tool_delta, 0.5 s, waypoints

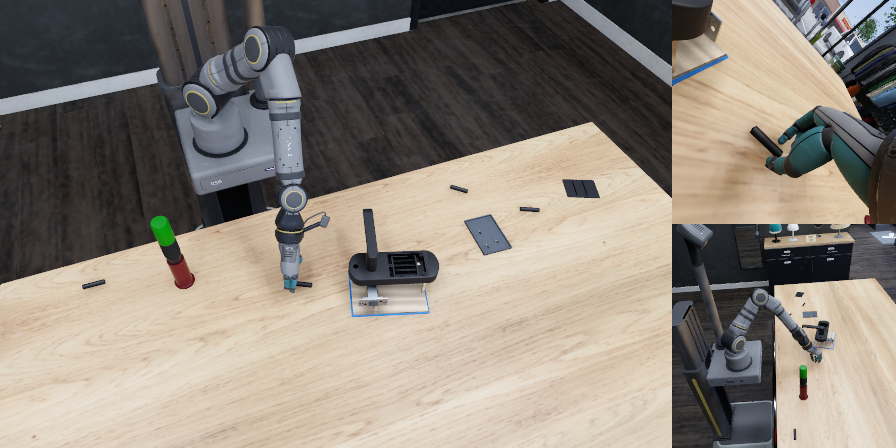R -97 1016 624, 0 100 0, -12 0 -99, 13, tips 13 21 104, 13 57 105, 5 36 63. Base. Camera 1789, 0 79 62, 100 0 0

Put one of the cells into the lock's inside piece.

R500500500500499500494t500505500i500498500m500500500 B500500500
